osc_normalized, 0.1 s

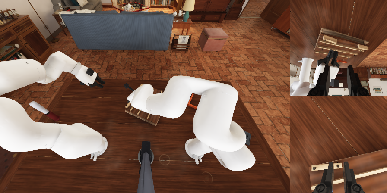R 385 122 127, 36 46 -81, 79 -61 1, 17. L 414 328 250, 0 -64 -77, 100 0 0, 30. Camera -87 2 799, 59 2 -81, 3 -100 0

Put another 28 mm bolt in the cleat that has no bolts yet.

[-0.002, 0.004, 0.129, 0.000, 0.000, 0.000, 0.62, 0.000, 0.000, 0.000, 0.000, 0.000, 0.000, 0.34]
